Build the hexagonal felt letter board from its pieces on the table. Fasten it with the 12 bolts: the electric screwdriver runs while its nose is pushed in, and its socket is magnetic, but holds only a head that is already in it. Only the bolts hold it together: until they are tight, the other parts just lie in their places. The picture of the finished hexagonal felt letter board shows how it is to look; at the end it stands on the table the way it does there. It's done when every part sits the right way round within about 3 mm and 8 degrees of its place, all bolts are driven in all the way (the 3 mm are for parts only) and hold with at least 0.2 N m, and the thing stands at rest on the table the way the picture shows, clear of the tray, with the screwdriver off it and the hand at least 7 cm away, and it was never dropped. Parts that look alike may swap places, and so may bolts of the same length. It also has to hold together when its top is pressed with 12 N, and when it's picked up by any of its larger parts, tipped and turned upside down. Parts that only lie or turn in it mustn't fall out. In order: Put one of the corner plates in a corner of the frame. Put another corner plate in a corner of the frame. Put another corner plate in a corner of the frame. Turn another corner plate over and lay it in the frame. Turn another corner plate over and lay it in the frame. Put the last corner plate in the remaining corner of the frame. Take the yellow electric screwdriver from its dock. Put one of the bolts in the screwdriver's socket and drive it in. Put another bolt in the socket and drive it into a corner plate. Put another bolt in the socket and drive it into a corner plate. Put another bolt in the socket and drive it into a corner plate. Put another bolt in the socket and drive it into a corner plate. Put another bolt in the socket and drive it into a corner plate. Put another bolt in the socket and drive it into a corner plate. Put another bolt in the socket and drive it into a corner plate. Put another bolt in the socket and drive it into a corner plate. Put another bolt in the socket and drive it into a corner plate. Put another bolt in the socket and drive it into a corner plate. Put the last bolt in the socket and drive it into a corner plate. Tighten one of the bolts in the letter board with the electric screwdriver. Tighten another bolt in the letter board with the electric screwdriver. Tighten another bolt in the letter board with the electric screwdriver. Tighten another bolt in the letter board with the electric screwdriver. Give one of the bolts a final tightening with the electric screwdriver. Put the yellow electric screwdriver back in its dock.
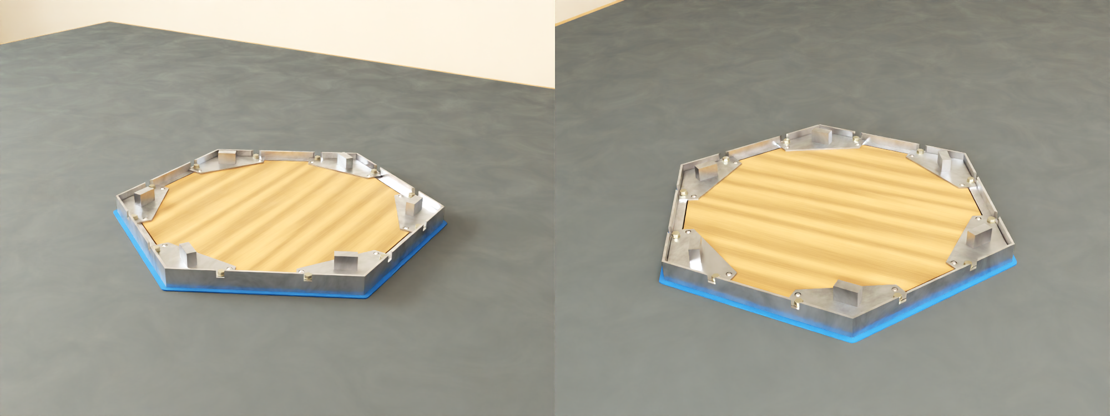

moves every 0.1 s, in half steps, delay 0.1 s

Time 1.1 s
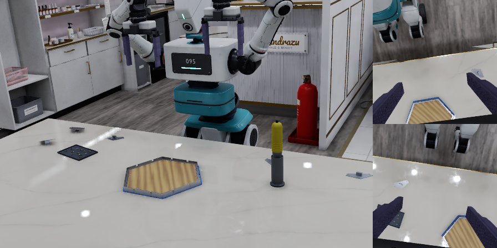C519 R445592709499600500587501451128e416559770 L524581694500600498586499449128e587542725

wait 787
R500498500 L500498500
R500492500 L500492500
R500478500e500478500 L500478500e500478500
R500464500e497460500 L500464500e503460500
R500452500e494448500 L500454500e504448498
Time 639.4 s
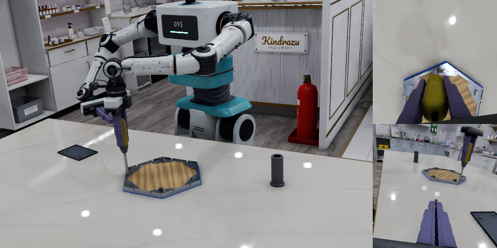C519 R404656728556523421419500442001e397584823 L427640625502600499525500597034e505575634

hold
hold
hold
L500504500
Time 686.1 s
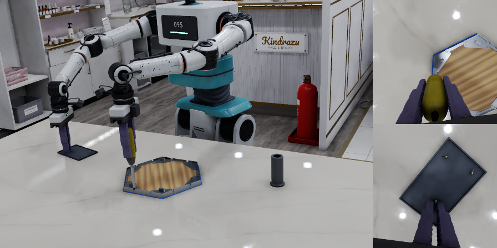C519 R359673696500600501483501401008e387576758 L437639594502600500529500596034e506570633

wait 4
L500498500
hold
R501502499500500500492
L500502500
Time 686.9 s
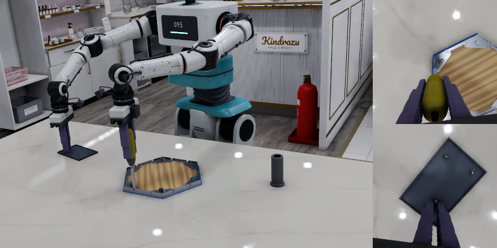C519 R359673696500600501483501401008e387576758 L437639594502600500529500596034e506571633

L500506500
L500506500
hold
L499506499
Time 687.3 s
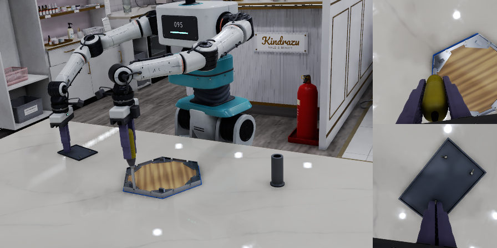C519 R359673695500600501483501401002e388576758 L437640594502600500529500596034e506571633

hold
L499506499
L500508500
hold
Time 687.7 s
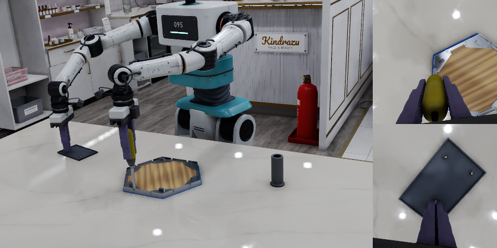C519 R359673695499600501483501401001e387576758 L437640594502600500529500596034e505571633

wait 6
R500498500
R500490500 L500508500501496501500
R501478499497502497500 L500508500501494501500
R507464498490508491500 L500508500501490501500
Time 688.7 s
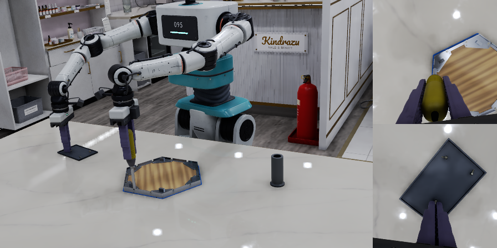C519 R359672696499600501483501401001e387575759 L437640594502600500528500596034e505571633

R514458505481516482500 L500508500500488500500
R528460517472520477500 L499508501499488501500
R542470528469524472500 L499508501499488501500
R550482532467524467500 L500508500501488501500
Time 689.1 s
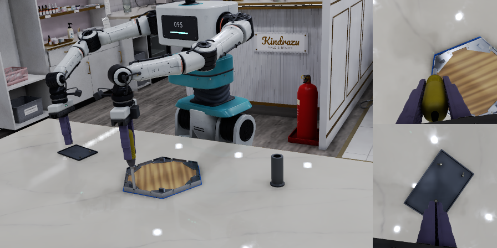C519 R362664697509599487473490404001e383572772 L437640594502600500520500598034e505571633

R551488533470524464500e500508603 L500510500501488501500
R550490535472522463500 L500508500501488501500e506500497
R550490535470522462500 L500508500501488501500
R547494535471522460500 L500508500501488501500
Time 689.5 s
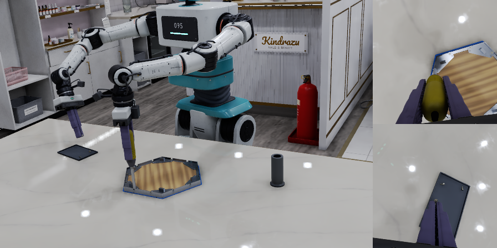C519 R374661705528588462452478415001e383573795 L437640593502600500511500599034e505571633

R547496535474520460500 L499510501500488500500
R545492533476518459500 L499508499500488500500
R545490536476516459500 L500508500501488501500
R546488539477514457500 L500508500500488503500
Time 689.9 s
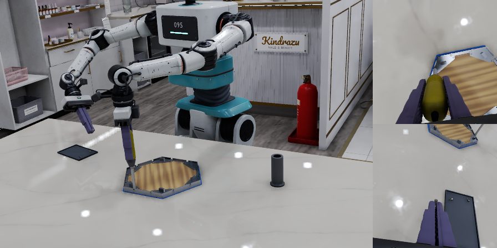C519 R385660712543567440433480429001e388578810 L438640593502600500502500600034e505571633

R547488540477512457500 L499510501500488503500
R547488540478512456500 L499510501501488501500
R544488541480510460500 L497510500501486501500
R538490535484506467500 L499508501500488500500
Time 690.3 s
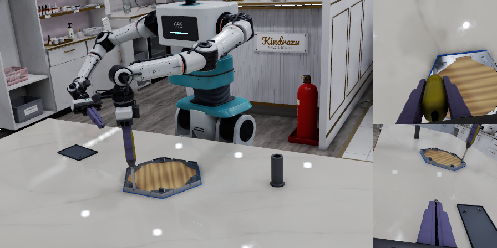C519 R396658721554540426421491439001e393582819 L438640593502600500493500600034e505571633

R531492528489502476500 L499506501501490501500
R522496520 L500502500501492501500
R513498512 L500500500501494501500
L500500500
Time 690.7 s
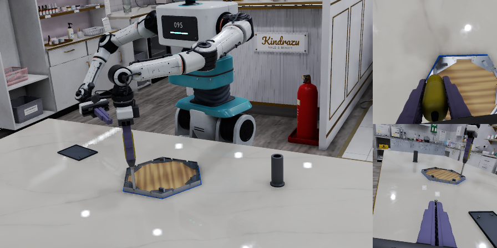C519 R403656727557523421419500442001e396584822 L438640593502600500485500599034e505571633

hold
R500502500
hold
hold
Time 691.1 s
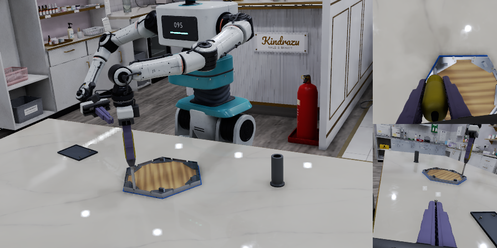C519 R404656728557524421419500441001e396584823 L438640593502600500484500599034e505571633

L500508500
L500518500
hold
L500508500
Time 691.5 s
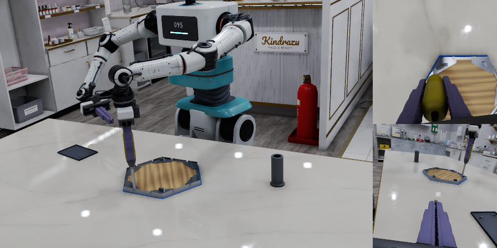C519 R404656728557524421419500441001e396584823 L438641593502600500484500599034e505571633

hold
L500508500
hold
hold
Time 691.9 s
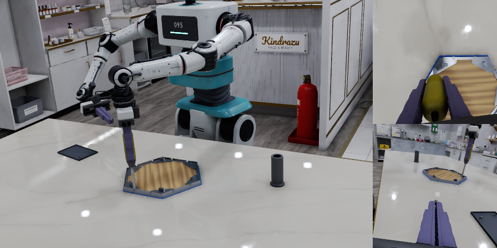C519 R404656728557524421419500441001e396584823 L438641593502600500484500599034e505571633

L500504500
L500498500
L500498500
hold
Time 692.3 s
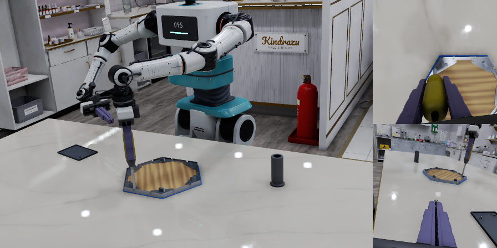C519 R404656728557524421419500441001e396584823 L438640593502600500484500599034e505571633

hold
hold
hold
L500504500
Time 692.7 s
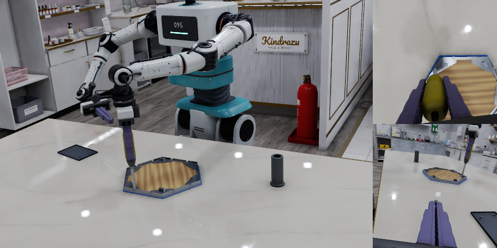C519 R404656728557524421419500441001e396584823 L438640593502600500484500599034e505571633

R500500500 L499514501
L499524501
L499510501
L500498500
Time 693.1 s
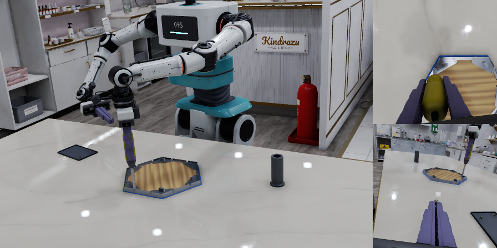C519 R404656728557524421419500441001e396584823 L438641593502600500484500599034e505572634

L500496500
hold
hold
hold
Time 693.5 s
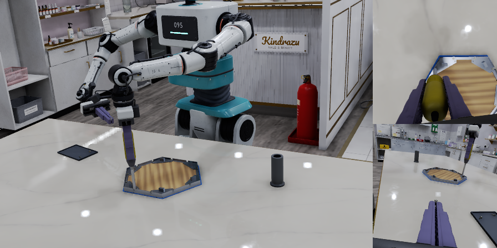C519 R404656728557524421419500441001e396584823 L438640593502600500484500599034e505571633

hold
L500508500
L499518501
L499518501
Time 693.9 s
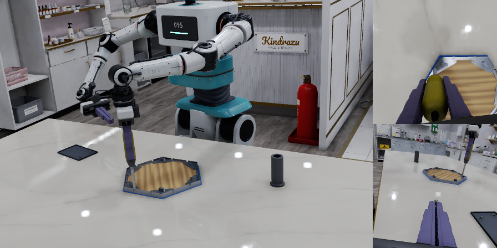C519 R404656728557524421419500441001e396584823 L438640593502600500484500599034e505572633

L499502501
L499494499
L500496500
hold
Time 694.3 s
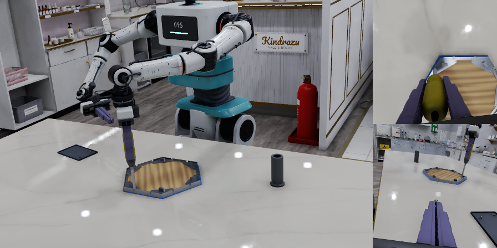C519 R404656728557524421419500441001e396584823 L438640593502600500484500599034e505571633

hold
hold
hold
L499502501501514501500
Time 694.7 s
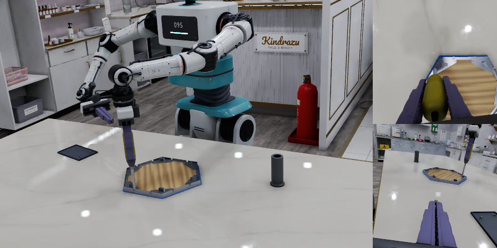C519 R404656728557524421419500441001e396584823 L438640593502600500484500599034e505572633

L499502501501536501500
L499502501501564501500e501494499
L499502501501590501500
L499502501501604501500
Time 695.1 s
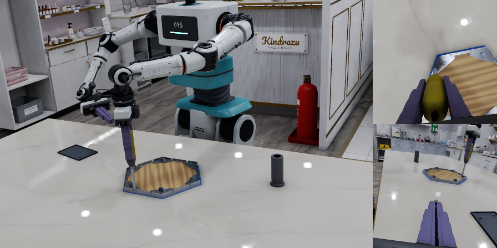C519 R404656728557524421419500441001e396584823 L437640593502600500511500599034e505571633

L499502501501608501500
L500502500501608501500
L500502500501608501500e503496497
L500502500501608501500
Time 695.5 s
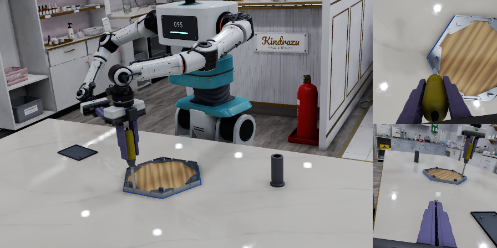C519 R404656728557524421419500441001e396584822 L436640596502600499579499561034e506571633

L499502501500608500500
L499502501500608500500
L500502500501608501500
L500502500501608501500e501494499
